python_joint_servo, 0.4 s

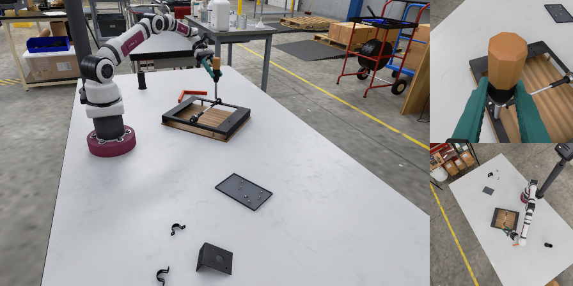R joints -41 64 48 -89 119 -97, 471 174 177, 22 -79 -57, -96 -27 0, 30. Camera 53 -998 575, 29 81 -52, 94 -33 1
arm.servo_j([-0.722, 1.121, 0.836, -1.546, 2.072, -1.699])
arm.gripper.move(0.030)

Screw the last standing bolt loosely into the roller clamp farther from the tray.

arm.servo_j([-0.723, 1.128, 0.828, -1.547, 2.075, -1.701])
arm.gripper.move(0.000)
